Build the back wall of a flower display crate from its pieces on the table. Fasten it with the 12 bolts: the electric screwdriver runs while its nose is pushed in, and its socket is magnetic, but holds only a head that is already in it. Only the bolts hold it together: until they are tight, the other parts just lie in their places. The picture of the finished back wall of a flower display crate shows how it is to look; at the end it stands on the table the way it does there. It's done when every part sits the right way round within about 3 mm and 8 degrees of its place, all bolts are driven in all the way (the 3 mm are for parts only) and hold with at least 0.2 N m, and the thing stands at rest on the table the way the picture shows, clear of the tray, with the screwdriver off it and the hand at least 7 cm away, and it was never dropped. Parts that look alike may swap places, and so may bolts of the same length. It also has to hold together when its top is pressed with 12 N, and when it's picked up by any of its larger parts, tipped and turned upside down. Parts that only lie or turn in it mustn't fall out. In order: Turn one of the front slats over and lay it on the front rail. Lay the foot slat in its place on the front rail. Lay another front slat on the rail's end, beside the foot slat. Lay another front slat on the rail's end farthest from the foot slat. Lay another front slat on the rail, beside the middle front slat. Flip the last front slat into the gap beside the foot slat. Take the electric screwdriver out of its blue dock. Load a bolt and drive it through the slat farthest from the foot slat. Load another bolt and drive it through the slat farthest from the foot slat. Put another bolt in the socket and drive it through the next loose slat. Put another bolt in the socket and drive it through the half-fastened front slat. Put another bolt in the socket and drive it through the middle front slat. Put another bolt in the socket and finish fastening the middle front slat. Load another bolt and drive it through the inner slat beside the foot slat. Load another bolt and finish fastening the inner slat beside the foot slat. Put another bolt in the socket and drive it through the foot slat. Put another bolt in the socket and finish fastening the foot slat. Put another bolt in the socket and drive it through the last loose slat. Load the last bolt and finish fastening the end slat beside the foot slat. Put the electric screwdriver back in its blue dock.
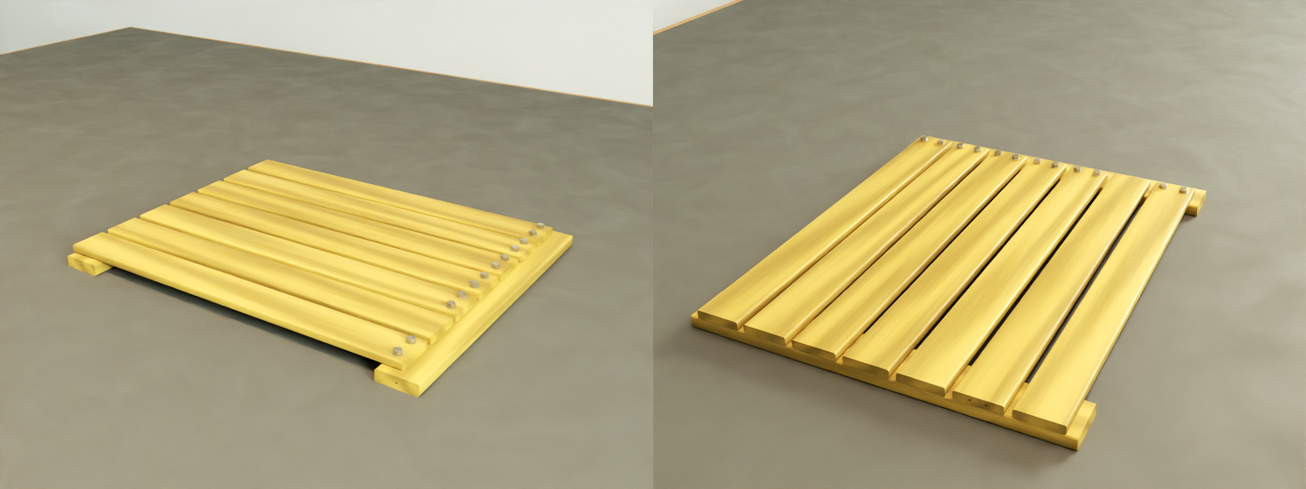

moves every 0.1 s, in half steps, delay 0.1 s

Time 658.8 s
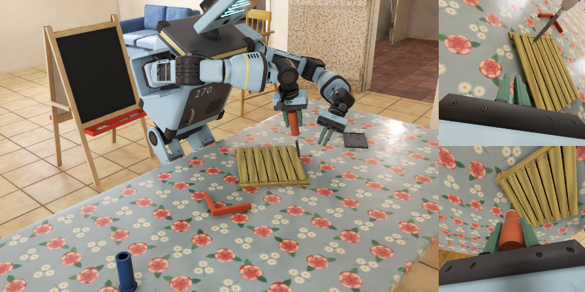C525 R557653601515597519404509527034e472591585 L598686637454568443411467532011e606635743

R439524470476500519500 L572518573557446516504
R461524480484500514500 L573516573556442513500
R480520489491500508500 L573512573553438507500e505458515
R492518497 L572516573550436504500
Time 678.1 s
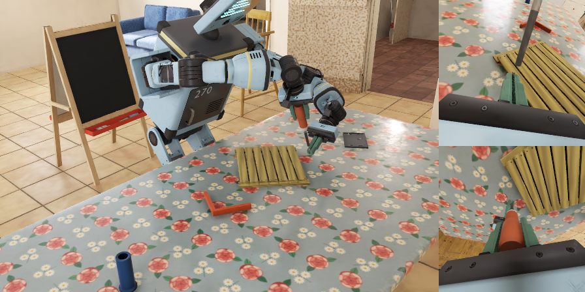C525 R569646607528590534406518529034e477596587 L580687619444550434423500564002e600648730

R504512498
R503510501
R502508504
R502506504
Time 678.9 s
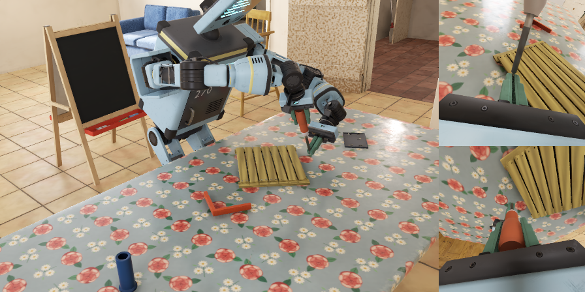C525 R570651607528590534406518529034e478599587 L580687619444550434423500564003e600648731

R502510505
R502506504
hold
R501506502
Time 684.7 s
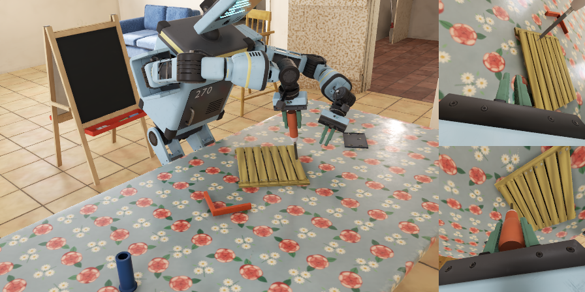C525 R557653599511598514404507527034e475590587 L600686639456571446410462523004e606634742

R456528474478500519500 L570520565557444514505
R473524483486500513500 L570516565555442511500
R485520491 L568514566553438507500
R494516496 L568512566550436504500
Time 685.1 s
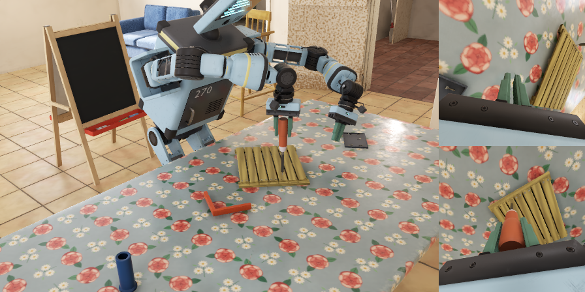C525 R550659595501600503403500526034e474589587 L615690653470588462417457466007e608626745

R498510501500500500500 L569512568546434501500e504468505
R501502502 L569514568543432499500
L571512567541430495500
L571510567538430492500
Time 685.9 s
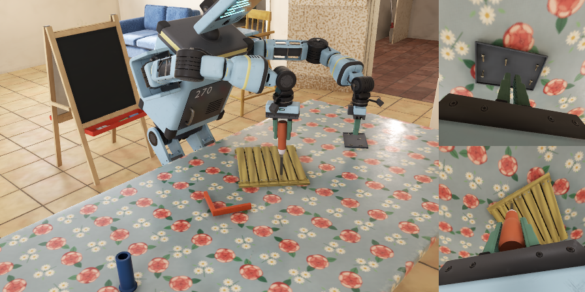C525 R550660595501600503403500526034e474590587 L643697678497600498485497401007e608620745

L512526512507488497500
L503520503
L500512500
hold
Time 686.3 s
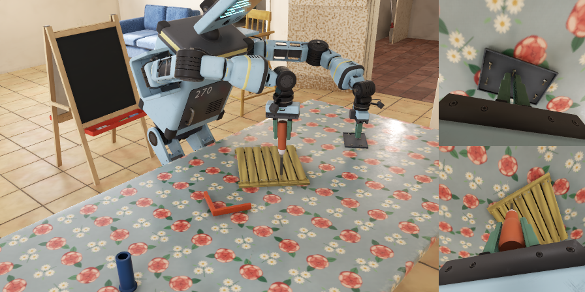C525 R550660595501600503403500526034e474590587 L645701680498600501491501400007e608621743

hold
hold
hold
hold
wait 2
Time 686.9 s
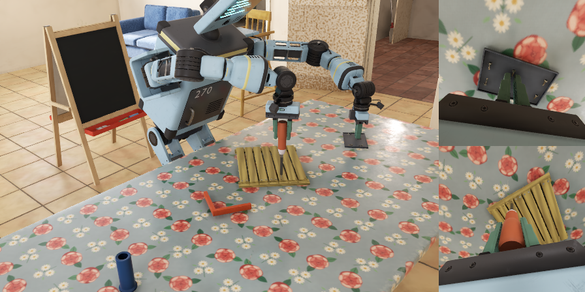C525 R550660595501600503403500526034e474590587 L645701680499600501490501400007e608621743

hold
hold
hold
hold
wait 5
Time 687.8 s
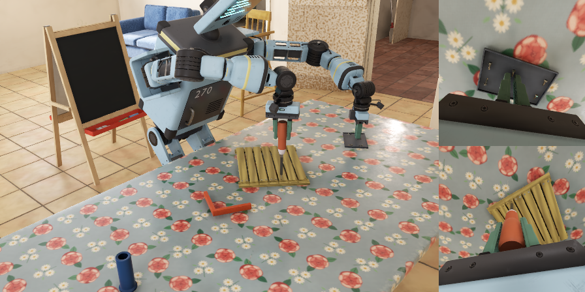C525 R550660595501600503403500526034e474590587 L645701680499600501490501400007e608621743

hold
hold
hold
hold
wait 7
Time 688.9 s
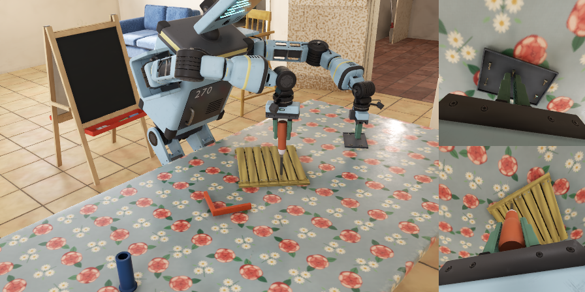C525 R550660595501600503403500526034e474590587 L645701680499600501490501400007e608621743

hold
hold
hold
hold
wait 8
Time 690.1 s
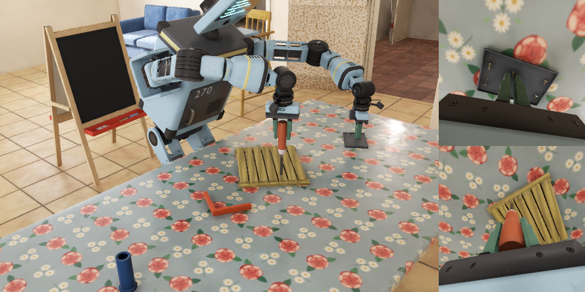C525 R550660595501600503403500526034e474590587 L645701680499600501490501400007e608621743

hold
R499500498
R498500495 L502502499
R499500492
R499500494 L500504500
R499502498 L500506500
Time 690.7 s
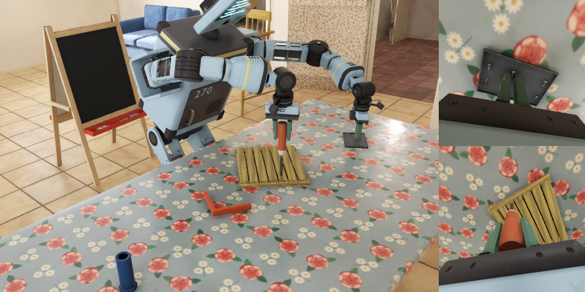C525 R550661594501600503403500526034e474591587 L645702680499600501490501400007e608622743

L500508500
R500502500 L500506500
R500504500 L501506502
R500504500
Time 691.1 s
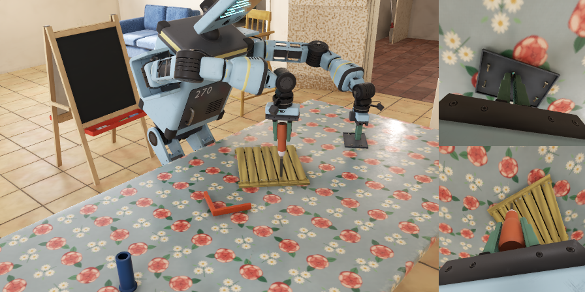C525 R550662594501600503404500526034e474591587 L645703680499600501490501400007e608622742

R500504500 L500502500500500500497
R500504500 L500500500
R500506500 L500500500500500500503
hold
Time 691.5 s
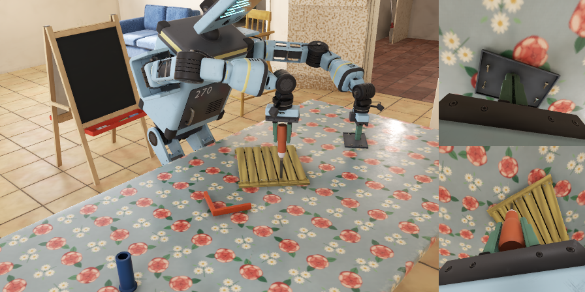C525 R550663594501600503403500526034e474592587 L645703680499600501490500400002e608623742

hold
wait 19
L500500500500500500497
R500502500
R498506501
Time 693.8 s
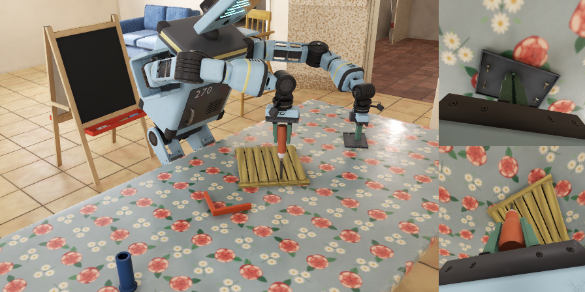C525 R550663594501600503403500526034e474592587 L645703680499600501490500400002e608623742

R498510501498500501500
R500512500
R499512498 L500500500
L500500500500500500509
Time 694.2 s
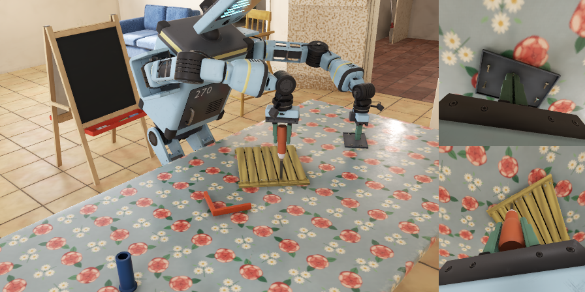C525 R550664594501600502403500526034e475592587 L645703680499600501490500400002e608623742

R499510498 L500496500
L500488500e500488500
L498480496
R499510498 L492472492498504501500
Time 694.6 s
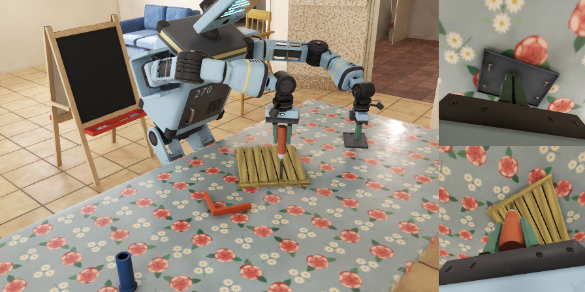C525 R550664594501600503403500526034e475592587 L645701680499600500490500400002e608620743

L476474486496516502509
L460476474495530502500
R499510498 L440486463493544503500
L424492452489556505500
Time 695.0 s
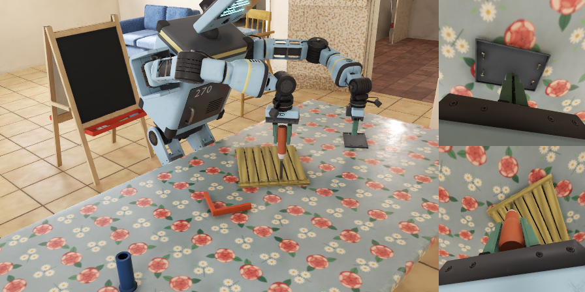C525 R550664594501600502403500526034e475592587 L638696676497600498474497403002e608619744

L413496446487562506500
L409500446485564505500e501500488
R499510498 L409500446484564503500
L410500445483564501500
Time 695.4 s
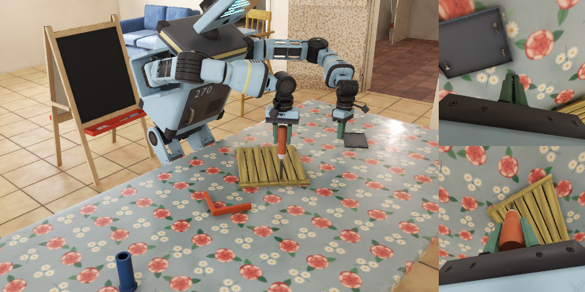C525 R550665594501600503403500526034e475592587 L619696665492599490434487426002e608619743

L411500443483564501500
L410500445482564499500
L410498445479564498500
L412496445479564496500e495504465
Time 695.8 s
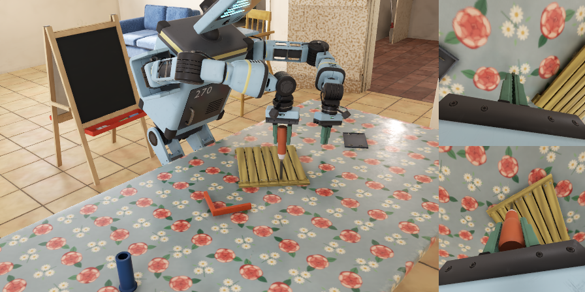C525 R550665594501600503403500526034e475592587 L597695652485597482405480475002e608621736

R499510498 L412496445478562494500
L411498447478562494500
R499512498 L411500447477562493500
L411498447474560492500
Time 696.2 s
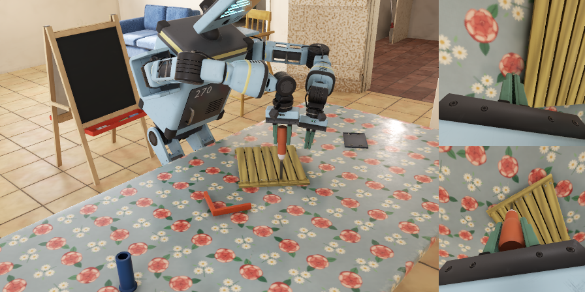C525 R550665594501600503403500526034e475592587 L577695641479594474404485524002e606623727

L417498449476556491500
L426502456479550492500e487508455
L441508465482540495500
L461512476488526497500
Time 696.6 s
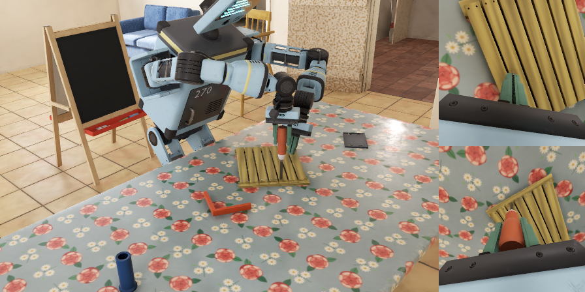C525 R550665594501600503403500526034e475593587 L561695632473591468420497560002e603626718

R499510498 L481516487492514497500
L493520494
L499518498
L502512499
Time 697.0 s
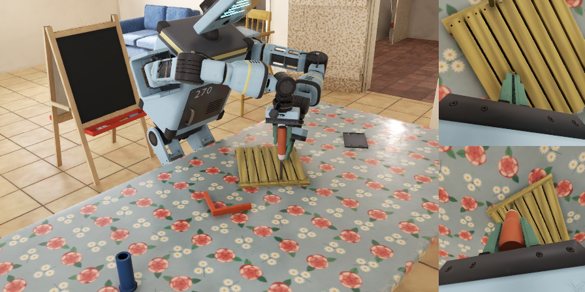C525 R550665594501600503403500526034e475593587 L558699630473590467424501565002e602629716

L502506499
hold
R499512498
hold
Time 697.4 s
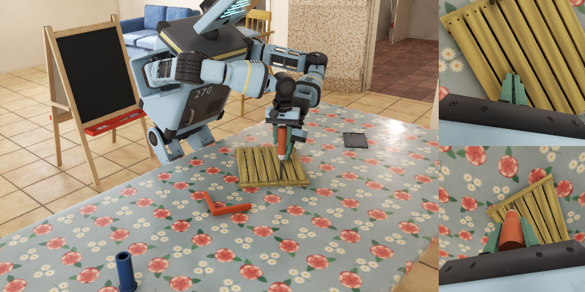C525 R550665594501600503403500526034e475593587 L558699630473590467424501564002e602629716

hold
hold
hold
hold
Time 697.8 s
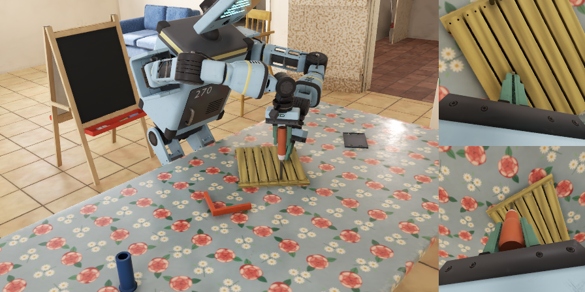C525 R550665594501600503403500526034e475593587 L558699630473590467423501564002e602629716

hold
hold
hold
hold
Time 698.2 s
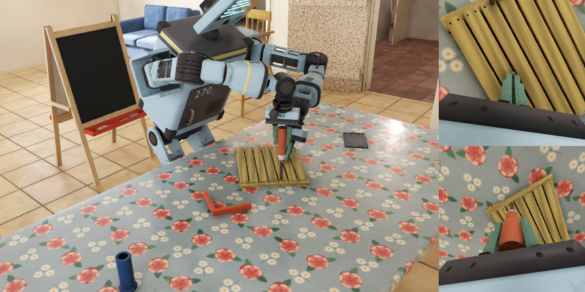C525 R550665594501600503403500526034e475593587 L558699630473590467423501564002e602629716

hold
hold
hold
hold
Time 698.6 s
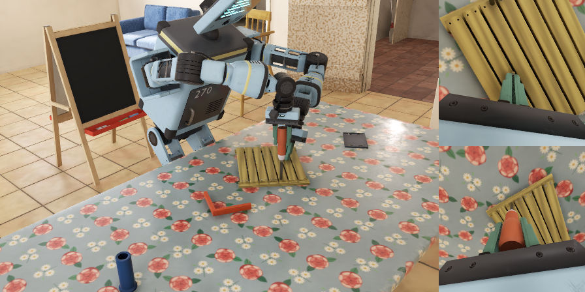C525 R550665594501600502403500525034e475593587 L558699630473590467423501564002e602629716

R499510498
hold
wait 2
R499508498
R499498498
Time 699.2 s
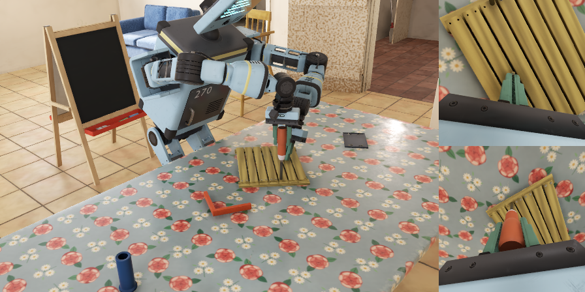C525 R550665594501600503403500526034e475593587 L558699630473590467423501564002e602629716

R499486498
R499480498
R499470498 L500502500
R500472500
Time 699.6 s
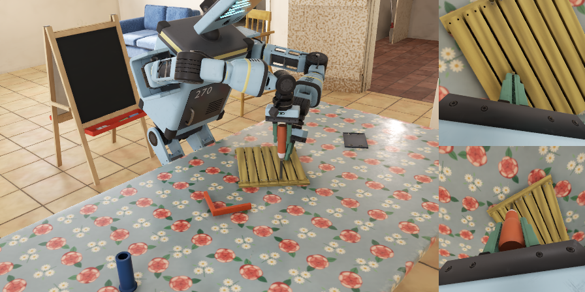C525 R550661593501600502404500526034e474591587 L558699630473590467423500564002e602629716

R503476501
R507472506503500497500 L500496500
R513464510508500494500 L502490499499500503500
R528460518515500489500 L512480493492500508500
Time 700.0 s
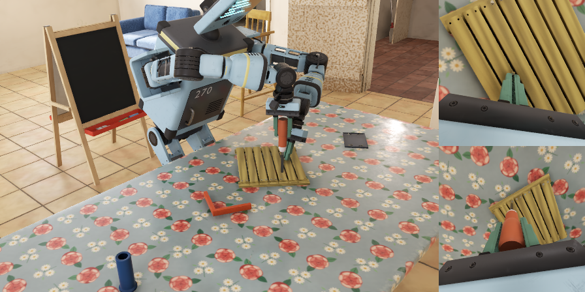C525 R551655595503600505404502526034e474589587 L558698630472590467423500564002e602629716

R543460529521500482500 L527472486484500514500
R556464539527500477500e506510499 L546468475471500524500
R560470541530500474500 L560468467460500533500
R556478537526502475500 L570470465457500536500
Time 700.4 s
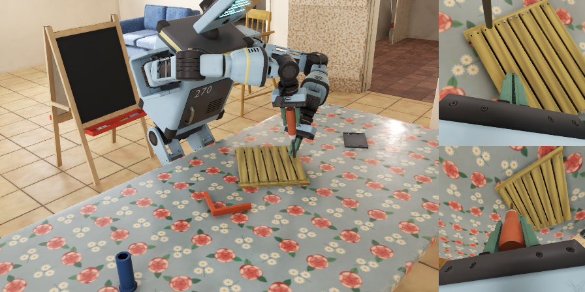C525 R562647602519595523405512527034e475591587 L567691625458576450424500565002e604633726

R542490530522502481500 L568476470459500536500
R526492519515500489500 L555478476466500526500
R511500510507500495500 L535486485475498518500
L516492491487500510500
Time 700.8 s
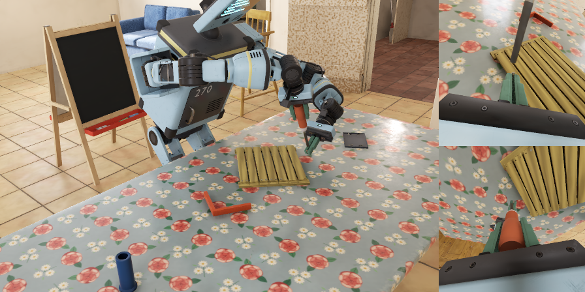C525 R569646607528590534406518530034e477595587 L579687620445552434423500564002e601646731

R500500500
hold
hold
hold
hold
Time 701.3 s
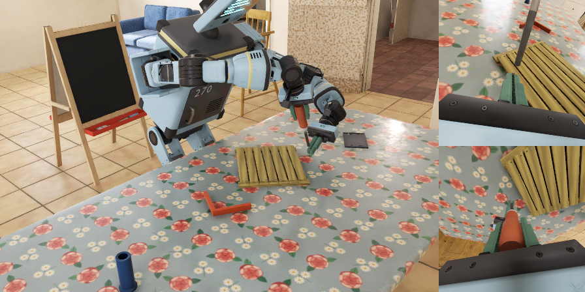C525 R569646607528590534406518530034e477595587 L580687619444550434424500565002e600647730

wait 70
R500504500
R502510499
R502514499
R503512501
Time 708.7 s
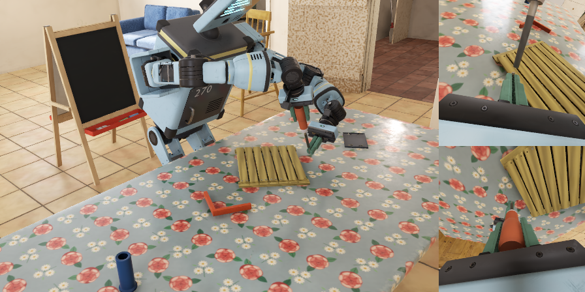C525 R569648607528590534406518530034e477596587 L580687619444550434424500565002e600647730

R502510504 L500498500
R502506504
R503506503
R503506503
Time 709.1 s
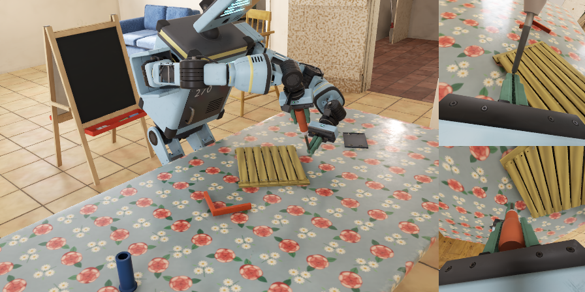C525 R570650607528590534406518530034e478597587 L580687619444550434424500565002e600647730

R504510505
R505516507
R502514505
hold
